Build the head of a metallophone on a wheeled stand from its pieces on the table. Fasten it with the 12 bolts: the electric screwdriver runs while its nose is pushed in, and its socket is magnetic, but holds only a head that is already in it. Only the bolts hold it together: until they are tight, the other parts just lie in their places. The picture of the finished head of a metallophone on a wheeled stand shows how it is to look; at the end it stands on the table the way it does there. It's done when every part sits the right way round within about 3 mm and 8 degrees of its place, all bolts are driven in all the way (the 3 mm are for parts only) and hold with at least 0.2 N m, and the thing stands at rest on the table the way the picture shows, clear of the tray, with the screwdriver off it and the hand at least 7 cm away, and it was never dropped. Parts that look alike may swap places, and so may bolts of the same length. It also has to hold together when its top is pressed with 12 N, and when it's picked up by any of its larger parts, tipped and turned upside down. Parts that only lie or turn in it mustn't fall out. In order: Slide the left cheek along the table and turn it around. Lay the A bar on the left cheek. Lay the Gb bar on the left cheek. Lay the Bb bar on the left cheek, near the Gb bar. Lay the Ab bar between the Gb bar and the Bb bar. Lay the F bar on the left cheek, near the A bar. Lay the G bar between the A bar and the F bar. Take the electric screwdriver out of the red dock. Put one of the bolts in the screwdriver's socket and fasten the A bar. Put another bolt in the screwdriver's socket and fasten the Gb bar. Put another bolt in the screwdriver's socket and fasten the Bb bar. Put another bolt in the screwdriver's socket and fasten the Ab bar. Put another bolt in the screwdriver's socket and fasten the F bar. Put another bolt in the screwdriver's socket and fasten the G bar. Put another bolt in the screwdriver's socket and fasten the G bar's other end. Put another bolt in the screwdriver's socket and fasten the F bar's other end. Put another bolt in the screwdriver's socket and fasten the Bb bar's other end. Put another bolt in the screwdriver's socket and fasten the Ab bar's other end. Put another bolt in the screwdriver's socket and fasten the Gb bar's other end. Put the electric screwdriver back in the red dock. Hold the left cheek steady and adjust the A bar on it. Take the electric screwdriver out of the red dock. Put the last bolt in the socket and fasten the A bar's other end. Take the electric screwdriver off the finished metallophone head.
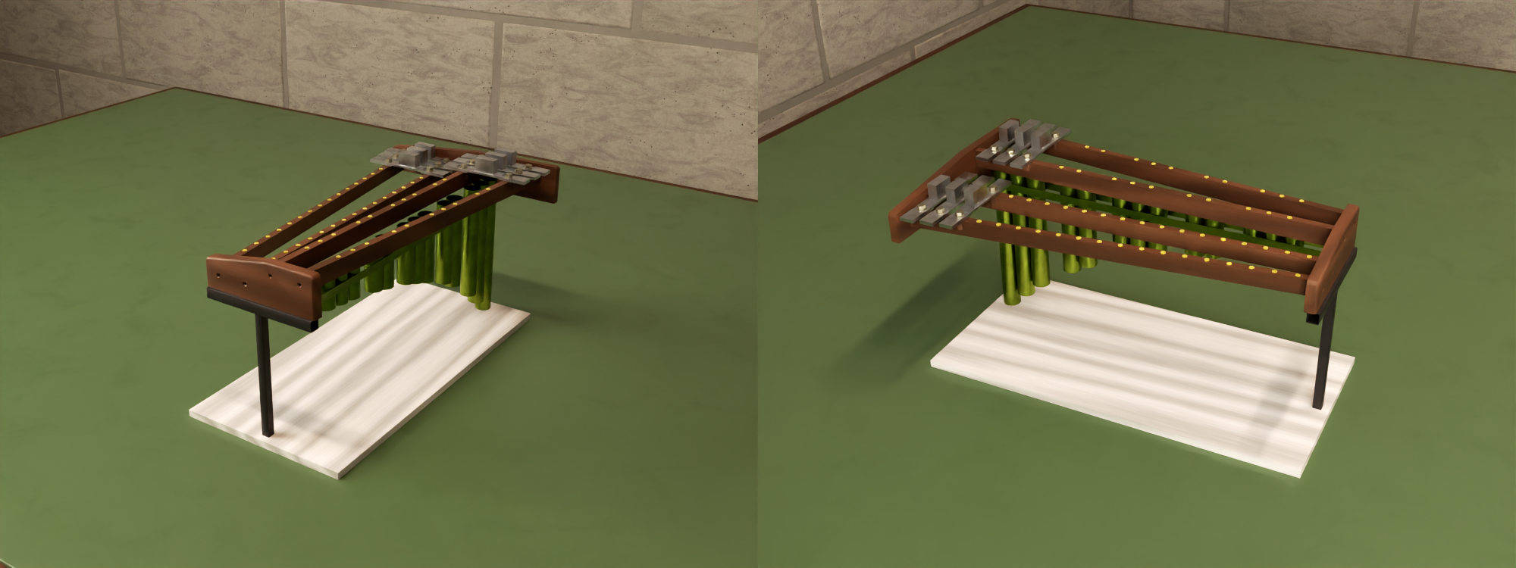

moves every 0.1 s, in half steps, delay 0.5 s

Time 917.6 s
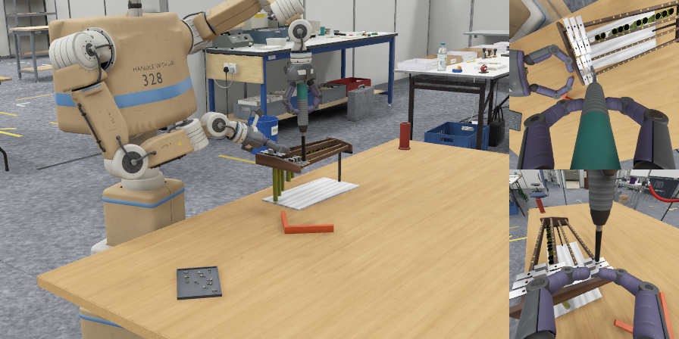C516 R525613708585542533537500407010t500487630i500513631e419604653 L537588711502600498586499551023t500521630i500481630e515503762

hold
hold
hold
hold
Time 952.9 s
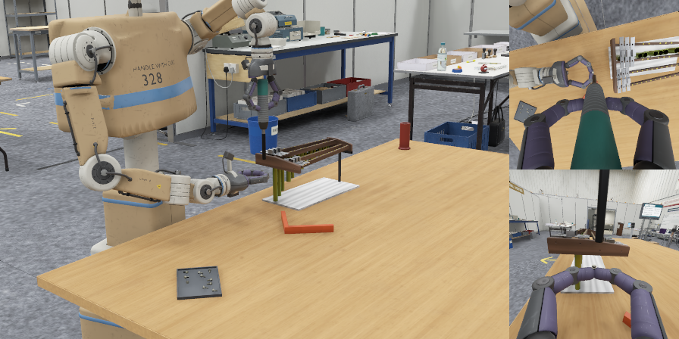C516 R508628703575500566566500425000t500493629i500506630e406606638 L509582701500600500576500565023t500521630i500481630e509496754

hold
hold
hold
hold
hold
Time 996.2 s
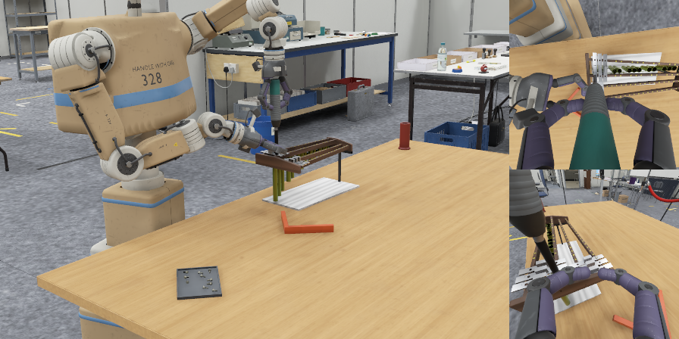C516 R523613707585542533537499407009t500487630i500513630e417605654 L518586721500600500570500571024t500522629i500481629e514498773

hold
L498518503
hold
L496516502
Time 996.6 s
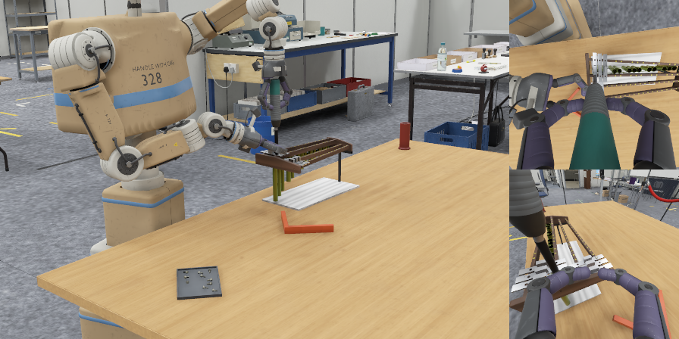C516 R523613707585542533537499407009t500487630i500513630e417605654 L518586721500600500570500571024t500522629i500481629e514498773

hold
hold
hold
hold
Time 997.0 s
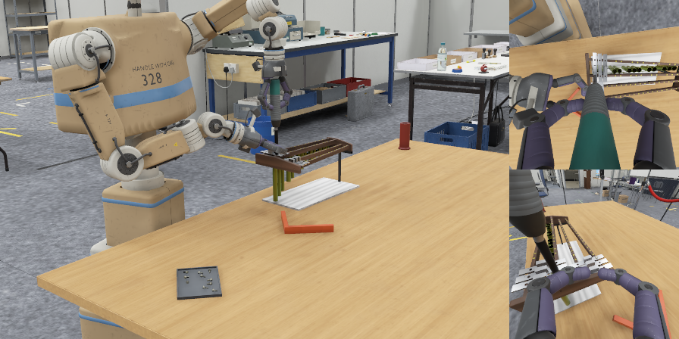C516 R523613707585542533537499407009t500487630i500513630e417605654 L518586721501600500570500571024t500522629i500481629e514498773

hold
hold
hold
Le549602502
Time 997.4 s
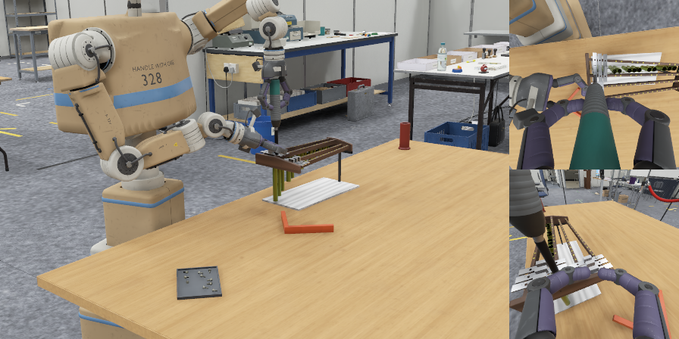C516 R523613707585542533537499407009t500487630i500513630e417605654 L518586721501600500570499571024t500522629i500481629e514498773

hold
hold
hold
hold
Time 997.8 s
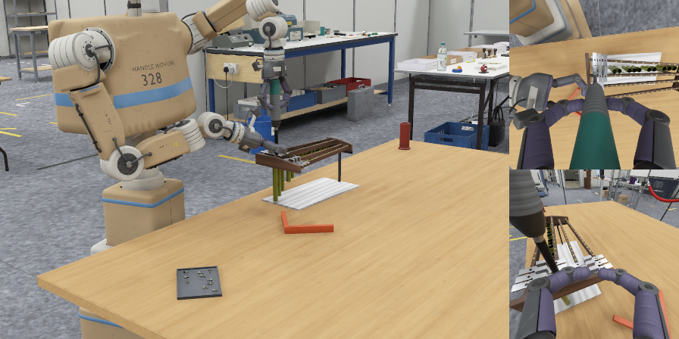C516 R523613707585542533537499407009t500487630i500513630e417605654 L518586721501600500570499571024t500522629i500481629e514498773

hold
hold
hold
hold
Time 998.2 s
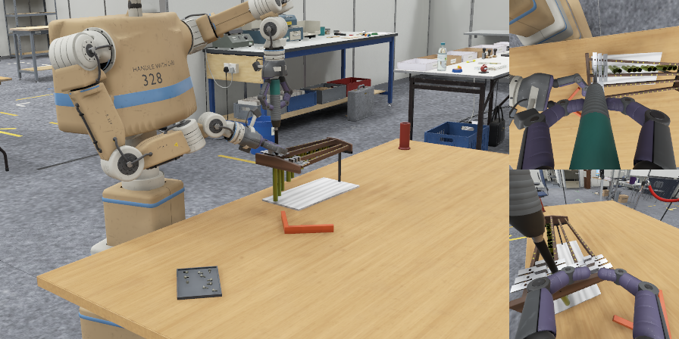C516 R523613707585542533537499407009t500487630i500513630e417605654 L518586721500600500570500571024t500522629i500482629e520509773

hold
hold
hold
hold
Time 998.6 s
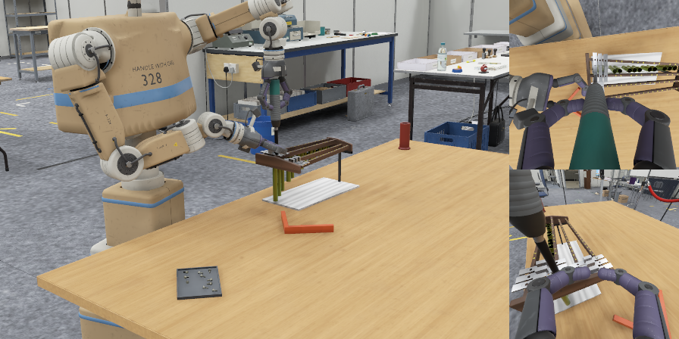C516 R523613707585542533537499407009t500487630i500513630e417605654 L518586721500600500570500571024t500522629i500482629e520509773

hold
L499510502502500501500
L498500503e498494499
L499496504
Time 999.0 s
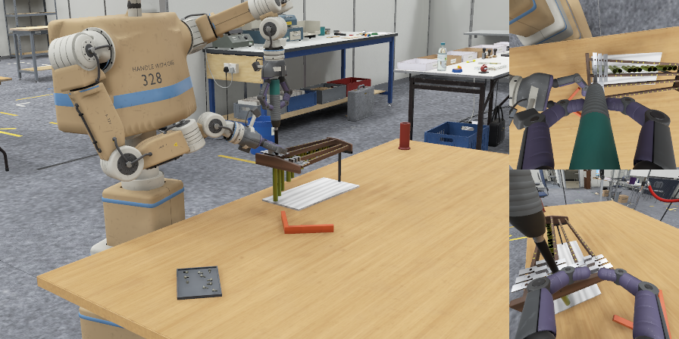C516 R523613707585542533537499407009t500487630i500513630e417605654 L518586721500600500570500571024t500522629i500482629e520509773

L499496507e495486506
L504500511498500503500e495488516
L509502517493500509500e497492536
L516502525487500513500e498500554
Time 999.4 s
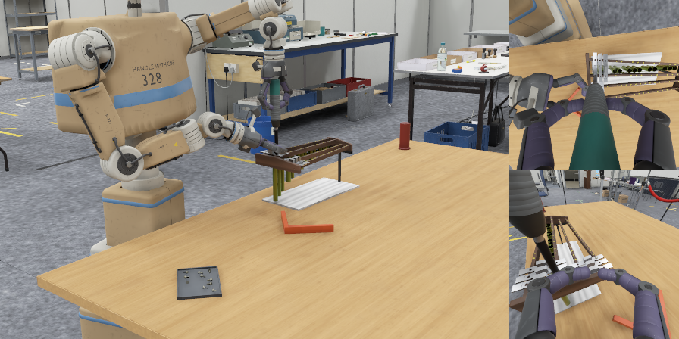C516 R523613707585542533537499407009t500487630i500513630e417605654 L518586721500600501570500571024t500522629i500481630e519508773

L522504530482500517500e498506564
L527508531480500520500
L525510530480500520500
L522512527482500519500
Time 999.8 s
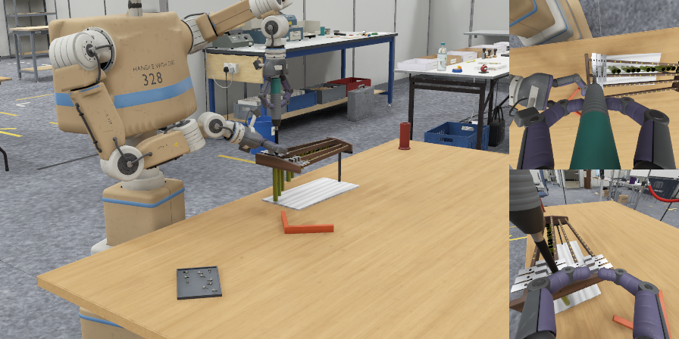C516 R523613707585542533537499407009t500487630i500513630e416605654 L519585723497600497570504571024t500521629i500481630e519506777

L517512523485500516500
L512508517490500510500
L504500508496500505500
L500490503i500521488
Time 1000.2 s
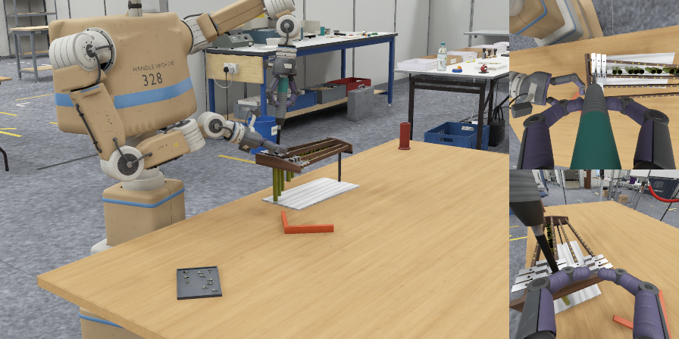C516 R523613707585542533537499407009t500487630i500513630e416605654 L524586728485598485569521570024t500521630i500481630e518509792

L500482500
L500470503e494478495
L504462505t500487493
L504466505
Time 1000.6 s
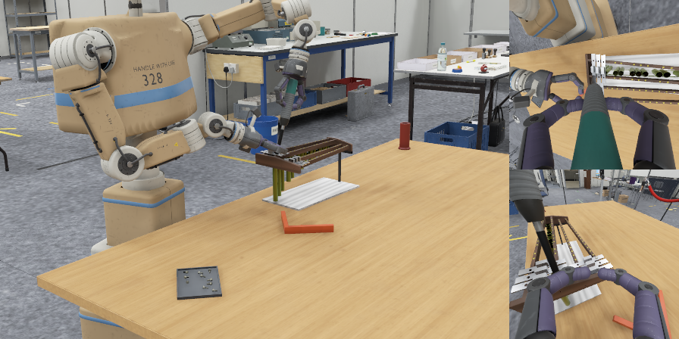C516 R523613707585542533537499407009t500487630i500513630e416605654 L528587732474593474565536566024t500521630i500481630e518513798

L500480503
hold
hold
hold
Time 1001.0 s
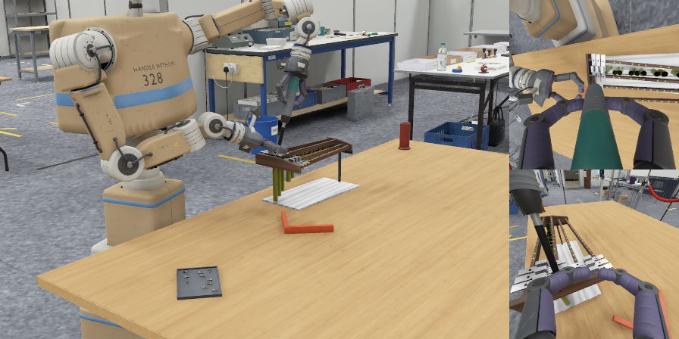C516 R523613707585542533537499407009t500487630i500513630e416605654 L528582733475593475566536567023t500521630i500481630e517509797

hold
hold
hold
hold
hold
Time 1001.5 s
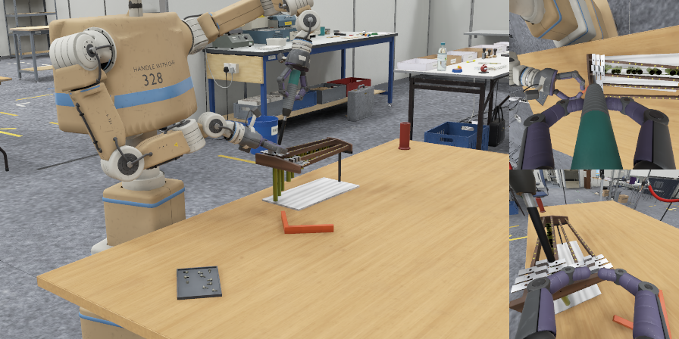C516 R523613707585542533537499407009t500487630i500513630e416605654 L529580733475594475566535567023t500521630i500481630e517508797

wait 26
R489500481488490493500e501500466 L496488492505502494500
R477502457471476485500 L495478484514506485500e492458461
R464504432454460477500 L494468475521508476500
R455506414442450470500 L493462469526508472500e475430425
R449506405436444468500 L494464472526508472500
R452502402435442470500 L496470476522508474500e468446427
R452502399432440470500 L497478485515506484500
R450504401434440471500
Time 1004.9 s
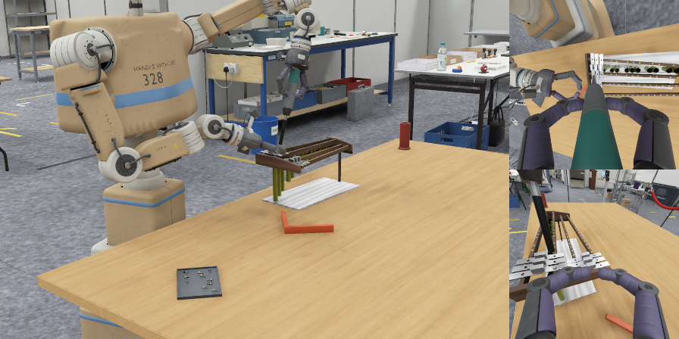C516 R519614700583541538550478416009t500487630i500513630e414605640 L529577731483597484571523567023t500521630i500481630e515501790

R448506404435438473500
R449504405436438475500
R448502404436440478500
R449502405439442481500
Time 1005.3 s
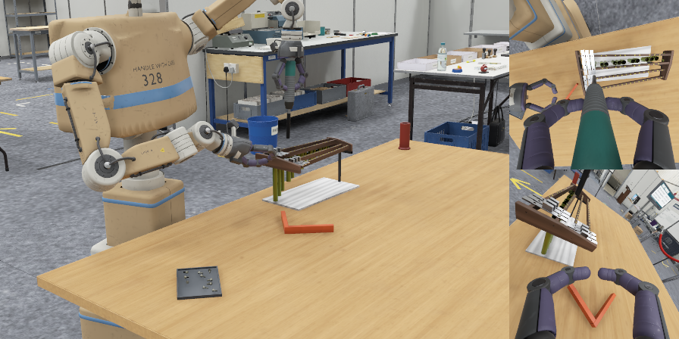C516 R509615680575543550565434461009t500487630i500513630e411595612 L529572726499600501576500565023t500521630i500481630e509490777

R451504404441442482500
R451504404441440485500
R453504408443442489500
R454504409445444493500e510438475
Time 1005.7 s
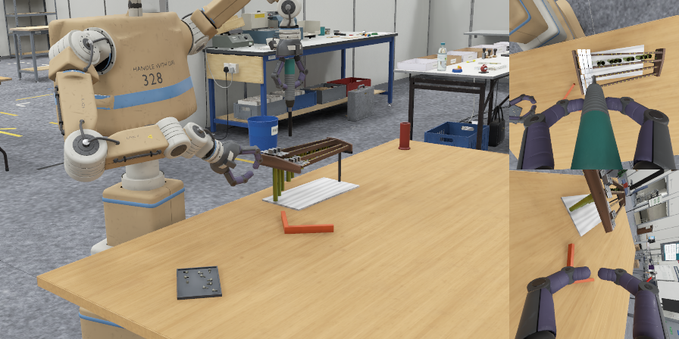C516 R498617660561556556554419523009t500487630i500513630e407579593 L529572726499600501576500565023t500521630i500481630e509490776

R453502408445444496500
R451498406447446500500
R451500406449446504500
R453502408451448508500e520448490
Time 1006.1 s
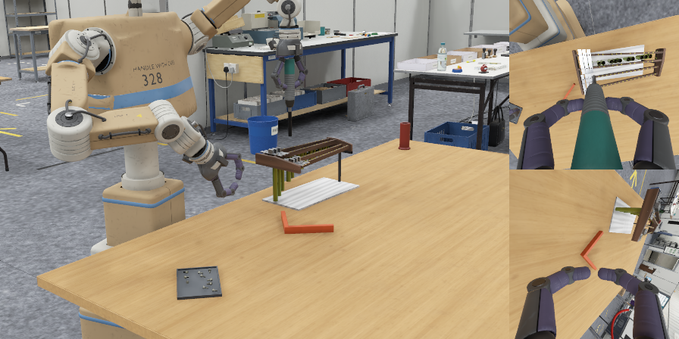C516 R488619640546572552524434571009t500487630i500513630e405566584 L529572725499600501576500565023t500521630i500481630e509490776

R451504409453450512500e521440489
R451504409456454514500e522442492
R454518416458456518500e528454499
R461536427461458521500e541464506
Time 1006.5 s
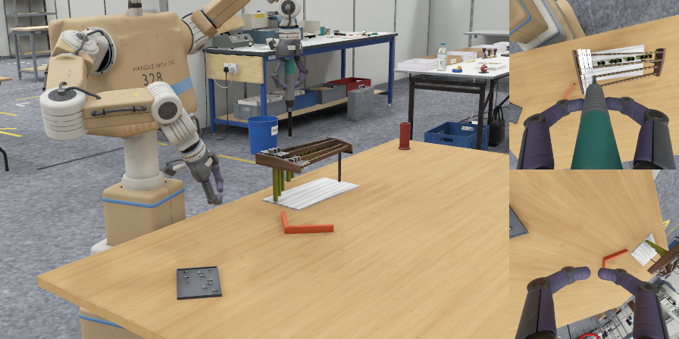C516 R478620619530588536490465593009t500487630i500513630e405555580 L529572725499600501576500565023t500521630i500481630e509490776

R472564448466460524500e566482516
R485588471468464525500e589504529
R496592492472470526500
R502586501476474524500
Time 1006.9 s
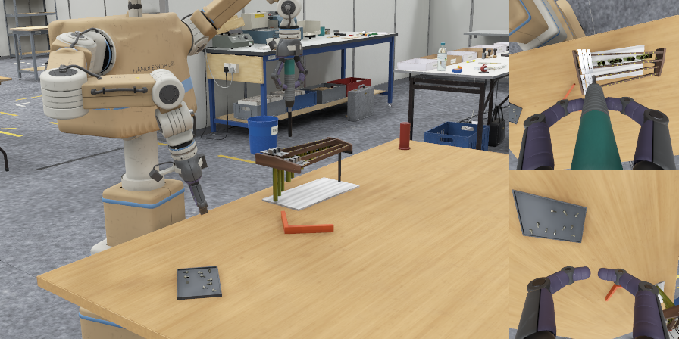C516 R469622602515597518463489592009t500487630i500513630e408544578 L529572725499600501576500565023t500521630i500481630e509490776

R501574506482480519500
R499556504487488513500
R498534503492494507500
R499512502
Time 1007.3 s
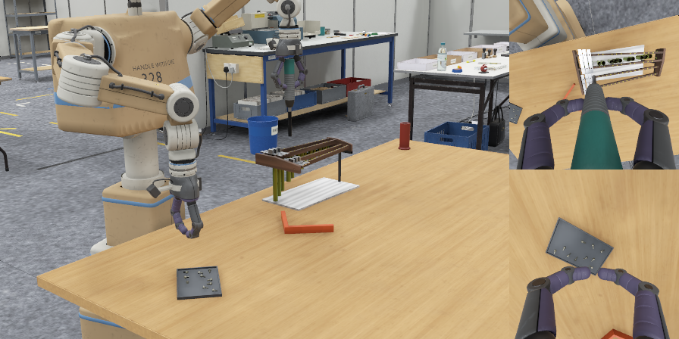C516 R463640592493600494438500578009t500487630i500513630e423544583 L529572725500600501576500565023t500521630i500481630e510490776

hold
hold
Li500521489
hold
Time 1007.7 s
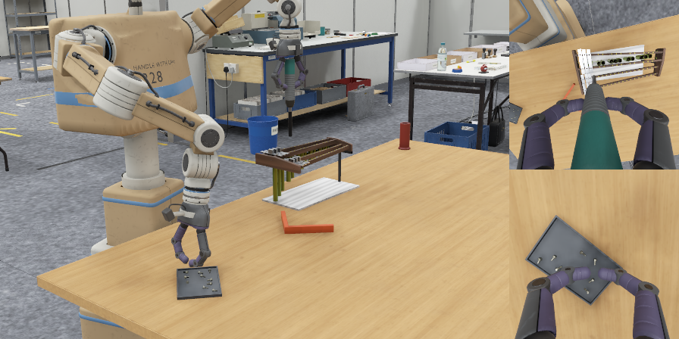C516 R463652592483597485431499572009t500487630i500513630e434552591 L529572726500600501576500565023t500521630i500481630e510490776

hold
hold
Li500521488
hold
hold
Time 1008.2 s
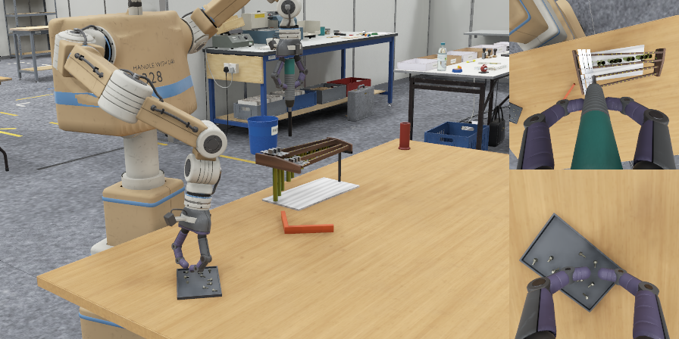C516 R463653592484597484430500572009t500487630i500513630e434552591 L529572726499600501576500565023t500521630i500481630e510490776

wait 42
R494506501
R493518499500502500500
R493522499500504500500
R496518502
R498510503500500500500
Rt500499500
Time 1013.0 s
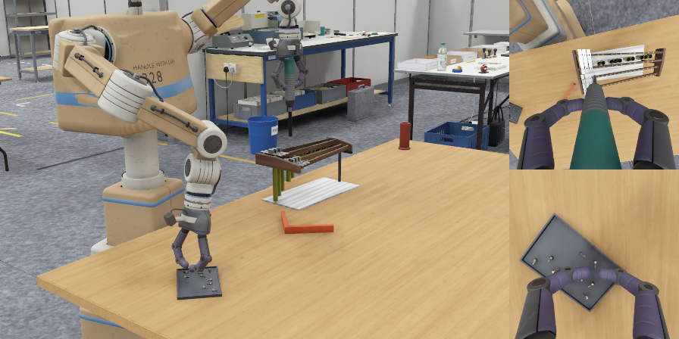C516 R463654592484597484430500572009t500487630i500513630e434552591 L529572726499600501576500565023t500521630i500481630e510490776

hold
Rt500503501i500497501
Rt500504501i500496501
Ri500496501
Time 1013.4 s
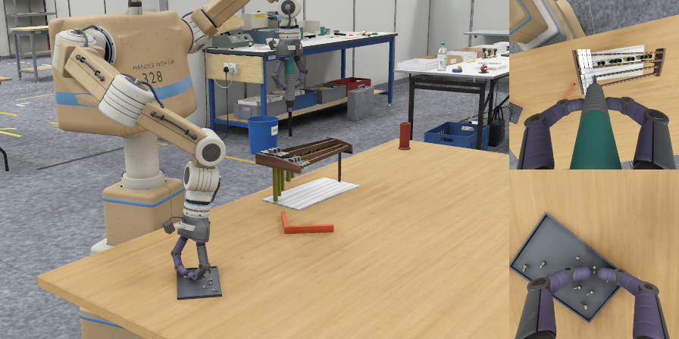C516 R462658591483597484431500573009t500488629i500513630e435555593 L529572726499600501576500565023t500521630i500481630e510490776

Rt500503501i500496501
Rt500503500i500495500
Rt500503500
Rt500499500i500498499
Rt500502498i500495497
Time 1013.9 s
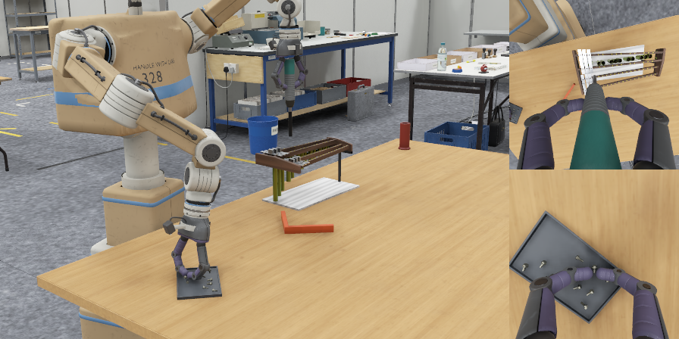C516 R462658591483597484431500573002t500491630i500509630e435555593 L529572726499600501576500565023t500521630i500481630e510490776

Rt500504497i500491495
Rt500505497i500491495
hold
hold
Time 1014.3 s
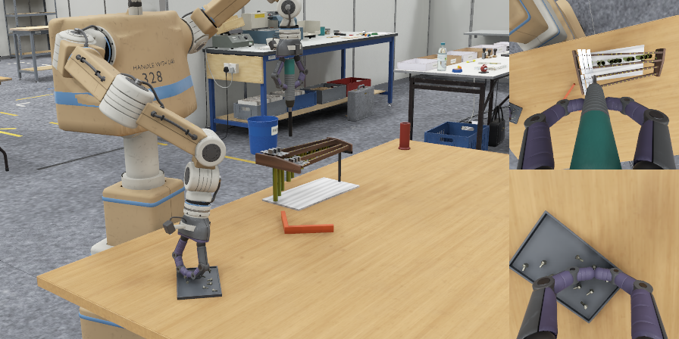C516 R462658591483597484431500573000t500493630i500507631e435555593 L529572726499600501576500565023t500521630i500481630e510490776

hold
hold
hold
hold
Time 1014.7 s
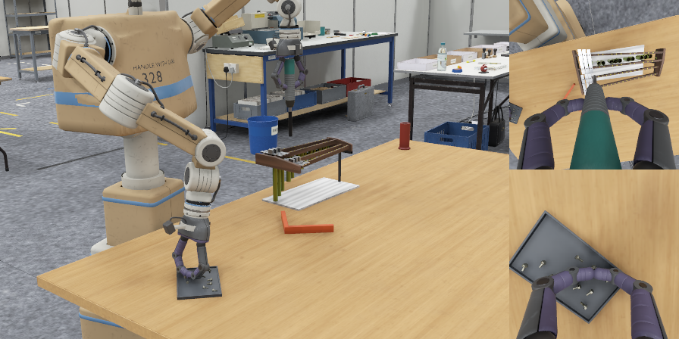C516 R462658591483597485431500573000t500493629i500506630e435555593 L529572726499600501576500565023t500521630i500481630e510490776

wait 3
R500484510504504498500 L485498486
R502468520506510495500 L467500467i500521487
R509466527511516493500 L452502450
R513474535516520492500 L445504440
R517482543521524493500 L441506436
R517486543521526493500 L441508436
R517488543521526493500 L446516443
R517488543519526495500 L454526452
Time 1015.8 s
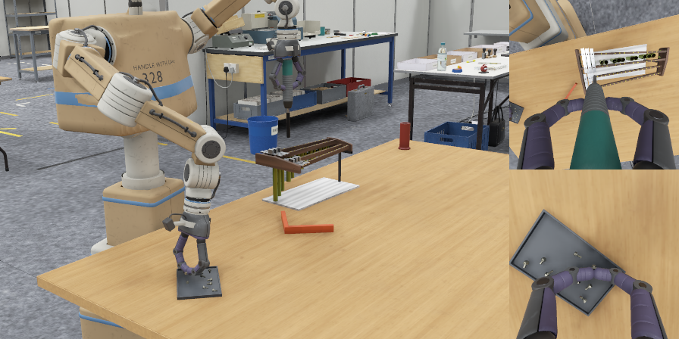C516 R463654594485598488435499576000t500493629i500506630e433553590 L525572721500600501576500565023t500521630i500481630e509490771

R517488543521526496500 L469532471e498518463
R516488545522526497500 L485538491
R516486545524526498500 L496526502
R519484545523528500500 L499508504
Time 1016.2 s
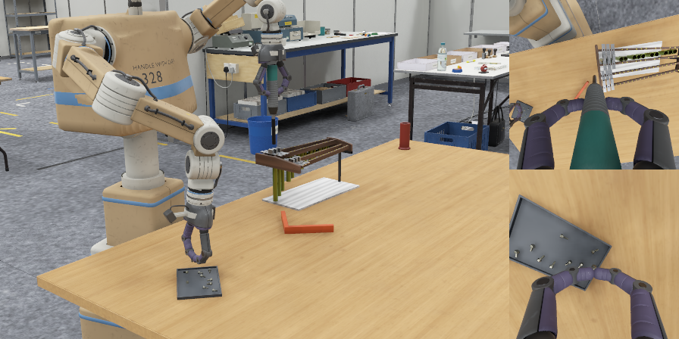C516 R467651603489599504449491585000t500493629i500506630e431553589 L513575707500600501576499565023t500521630i500481630e508491759

R519486545522528502500
R517488546522528502500 L499496504
R517486546524528501500
R517486543523526503500
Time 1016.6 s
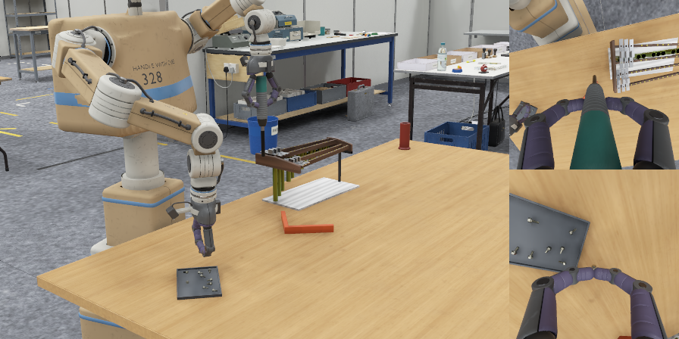C516 R471649612494598521465479591000t500493629i500506630e429555589 L508582701499600501576500565023t500521630i500481630e509495754

R517486543525526504500
R514488547524528506500
R514488547525528507500
R513488548525528507500 L498496503
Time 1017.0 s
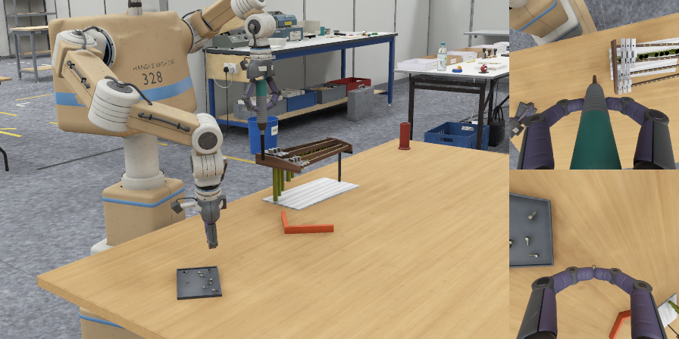C516 R475647622499593537485463592000t500493629i500506630e428557589 L508583701499600501576500565023t500521630i500481630e509495754

R514488547525528507500
R514490547525528510500
R516490545527526511500
R516488545527528511500
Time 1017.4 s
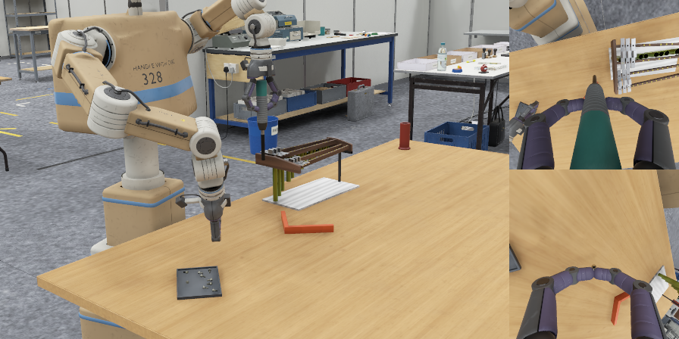C516 R479644631505585552505448585000t500493629i500506630e427561590 L508583701499600501576500565023t500521630i500481630e509495754

R516488545526528512500
R514488547526526512500
R514488547526526512500
R513488545527526514500
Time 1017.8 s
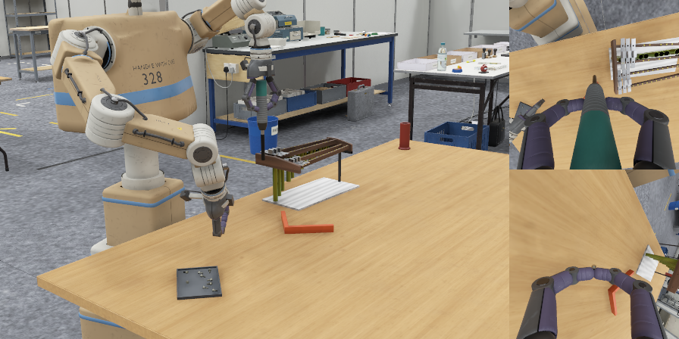C516 R483642641511575565525434571000t500493629i500506630e425566592 L508583701499600501576500565023t500521630i500481630e509495754

R513490545527526514500
R517490546529526515500e491528518
R517488546529526515500
R516488545528526516500
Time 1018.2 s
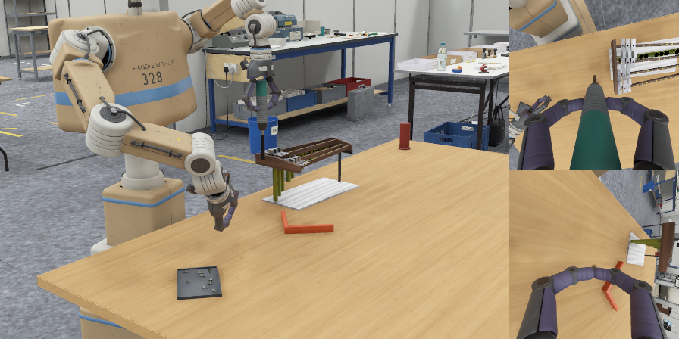C516 R487640650518563576543426551000t500493629i500506630e423572594 L508583701499600501576500565023t500521630i500481630e509495754

R517488546528526516500
R519488547528526516500
R517490546528524516500
R517490546531524516500
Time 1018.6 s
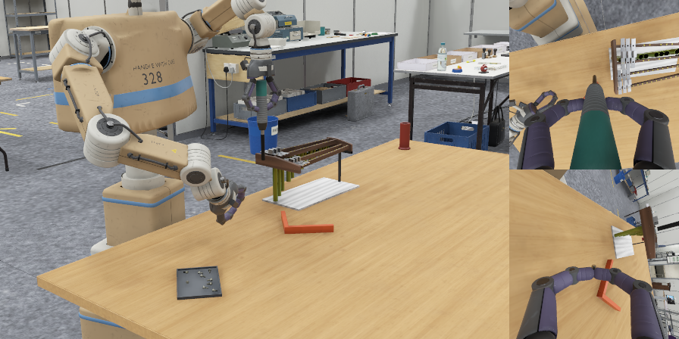C516 R491638661528548583561424523000t500493629i500506630e421579598 L508583701499600501576500565023t500521630i500481630e509495754

R519488547532524517500
R519488547529524518500
R517488546529524518500
R516490548529524518500
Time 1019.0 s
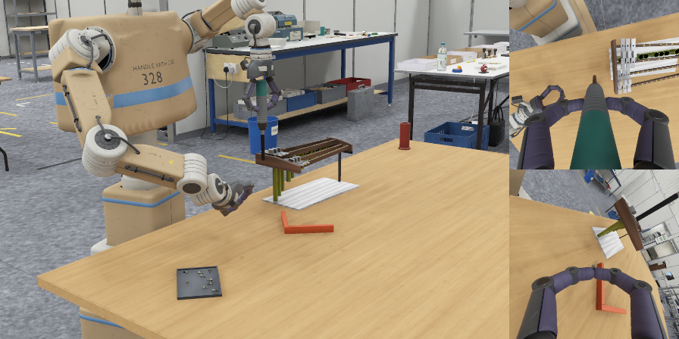C516 R495636669537536585571430499000t500493629i500506630e418586603 L508583701499600501576500565023t500521630i500481630e509495754

R514490547529524518500
R514490547532524517500
R514488547532522517500
R515486549532522517500
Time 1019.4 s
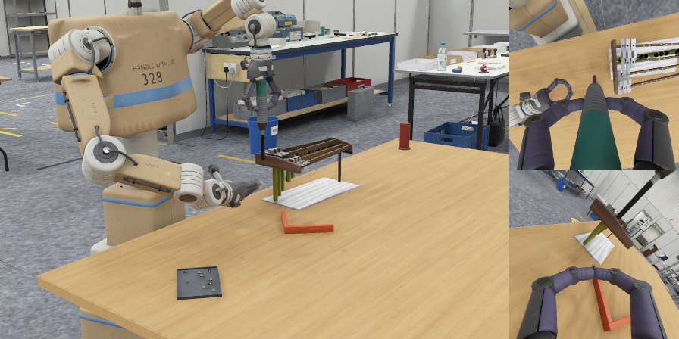C516 R499634679548523585577443472000t500493629i500506630e414594612 L508583701499600501576500565023t500521630i500481630e509495754

R516486548529522518500
R514488547529522518500
R514488547531522516500
R516490545529522515500
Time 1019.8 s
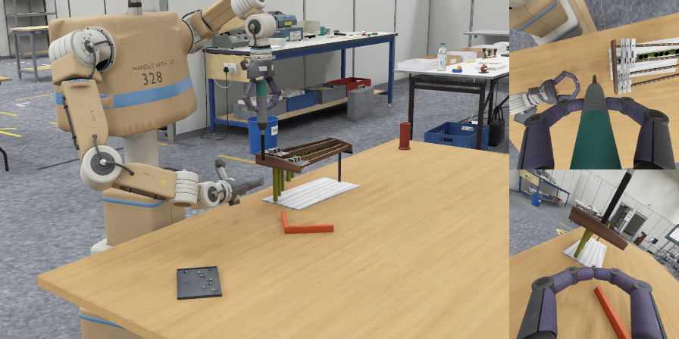C516 R503632688559512580577463448000t500493629i500506630e410601623 L508583701499600501576500565023t500521630i500481630e509495754

R510492530520514510500
R502496514509506505500
hold
hold
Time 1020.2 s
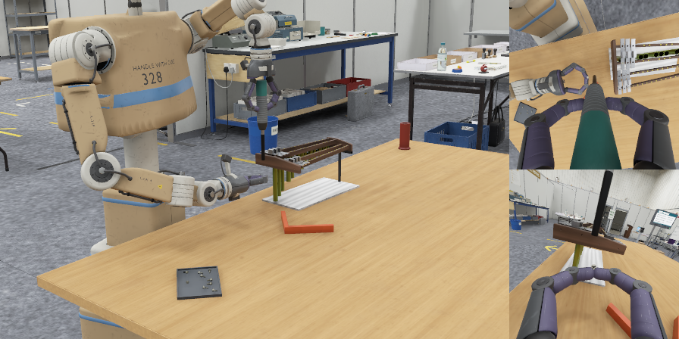C516 R507629699571502570570490429000t500493629i500506630e407605636 L508583701499600501576500565023t500521630i500481630e509495754

hold
hold
hold
hold
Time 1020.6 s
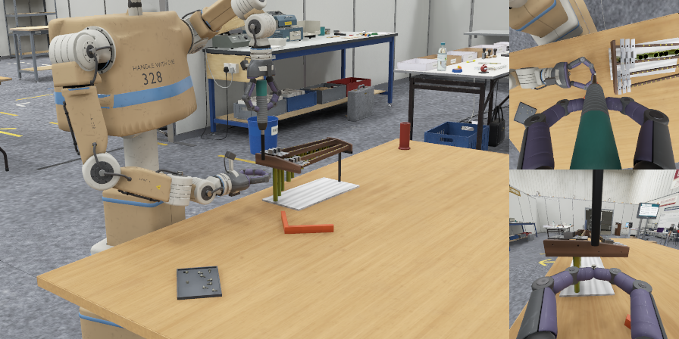C516 R509628703576499566566500424000t500493629i500506630e405606642 L508583702499600501576500565023t500521630i500481630e509495754

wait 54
L499500502
L500512503
L500524503
L499528504
L498524503
L496512502
R497496500
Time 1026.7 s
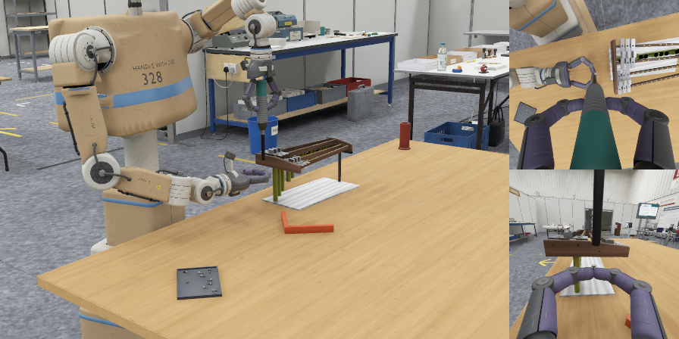C516 R509628703575499566566500424000t500493629i500506630e405606642 L508584702499600501576500565023t500521630i500481630e509496754

hold
hold
hold
hold
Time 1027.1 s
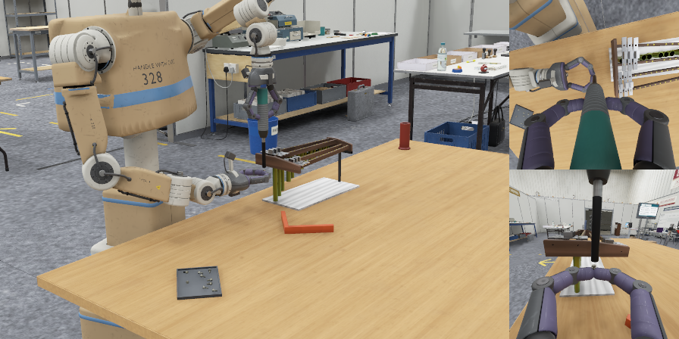C516 R509628703576499566566500424000t500493629i500506630e405606642 L509590702499600501576500565023t500521630i500481630e511500753

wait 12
L499498502
L499500502
L499500502
L499500502500508500500
L499498502500522500500
L496498502500534500500
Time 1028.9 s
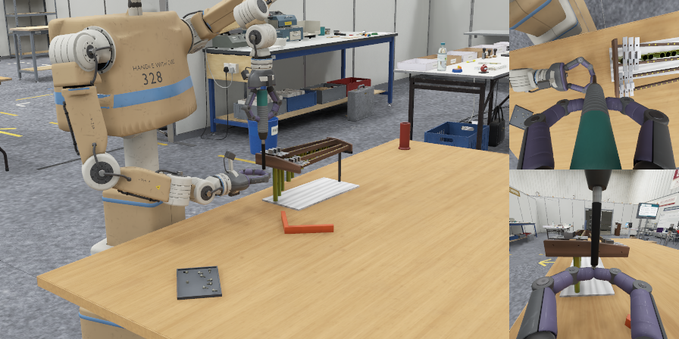C516 R509628703575499566566500424000t500493629i500506630e405606642 L508590702499600501576500565023t500521630i500481630e511500753

L496496502498540499500
L496496502498542499500e492488497
L499496502500540500500
Ri500491494 L499496502501540498500
